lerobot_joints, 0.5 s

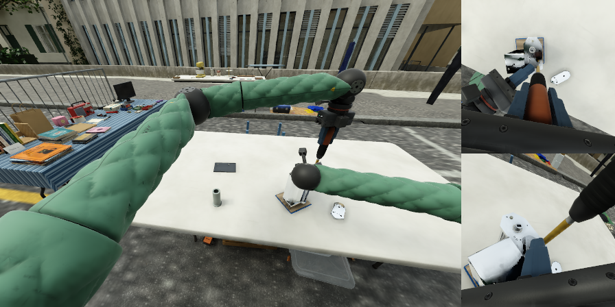R joints 77 54 -90 132 -163 104 57, 714 -267 224, 77 -42 -49, -5 -79 61, 0. L joints 98 0 -85 80 -83 96 97, 728 -287 367, 1 0 -100, 28 -96 0, 29. Torso joints 651. Base. Camera 151 7 669, 82 12 -56, 14 -99 0
{"right_j1.pos": 76.7, "right_j2.pos": 53.8, "right_j3.pos": -89.7, "right_j4.pos": 132.1, "right_j5.pos": -162.6, "right_j6.pos": 103.6, "right_j7.pos": 56.5, "right_grip.pos": 0, "left_j1.pos": 98.4, "left_j2.pos": -0.3, "left_j3.pos": -84.9, "left_j4.pos": 80.4, "left_j5.pos": -83.2, "left_j6.pos": 96.1, "left_j7.pos": 97.4, "left_grip.pos": 27, "t1.pos": 650.9, "forward.pos": 0.0, "left.pos": 0.0, "turn_left.pos": 0.0}

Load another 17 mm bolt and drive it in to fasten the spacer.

{"right_j1.pos": 76.6, "right_j2.pos": 53.8, "right_j3.pos": -89.7, "right_j4.pos": 132.0, "right_j5.pos": -162.4, "right_j6.pos": 103.5, "right_j7.pos": 56.5, "right_grip.pos": 0, "left_j1.pos": 98.2, "left_j2.pos": -0.3, "left_j3.pos": -85.1, "left_j4.pos": 80.4, "left_j5.pos": -83.3, "left_j6.pos": 96.0, "left_j7.pos": 97.4, "left_grip.pos": 0, "t1.pos": 650.4, "forward.pos": 0.0, "left.pos": 0.0, "turn_left.pos": 0.0}
